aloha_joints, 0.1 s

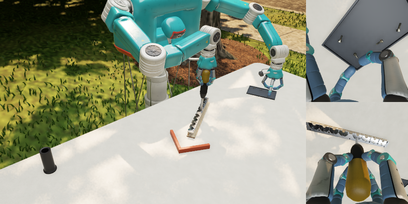R joints 67 25 -64 107 72 -99 5, 363 -37 185, 1 2 -100, 8 100 2, 26, tips 0 -19 123, 21 0 122, 0 21 123, -19 0 123. L joints 50 62 -72 80 -103 62 -129, 475 422 28, 5 2 -100, -93 -35 -5, 13, tips 0 13 111, 96 0 108, 0 -13 111, -96 0 108. Torso joints 493. Base. Camera 1002 -911 734, -64 56 -53, 66 75 0
[0.867, 1.085, -1.261, 1.394, -1.792, 1.087, -2.258, 0.10, 0.000, 0.013, 0.111, 0.096, 0.000, 0.108, 0.000, -0.013, 0.111, -0.096, 0.000, 0.108, 1.173, 0.437, -1.120, 1.871, 1.255, -1.721, 0.083, 0.21, 0.000, -0.019, 0.123, 0.021, 0.000, 0.122, 0.000, 0.021, 0.123, -0.019, 0.000, 0.123, 0.493, 0.000, 0.000, 0.000]

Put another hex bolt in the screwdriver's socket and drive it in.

[0.868, 1.085, -1.261, 1.393, -1.791, 1.088, -2.259, 0.10, 0.000, 0.013, 0.111, 0.097, 0.000, 0.108, 0.000, -0.013, 0.111, -0.096, 0.000, 0.109, 1.168, 0.436, -1.123, 1.870, 1.252, -1.721, 0.082, 0.09, -0.001, 0.004, 0.110, -0.007, 0.002, 0.106, -0.007, -0.014, 0.098, 0.014, 0.002, 0.101, 0.492, 0.000, 0.000, 0.000]
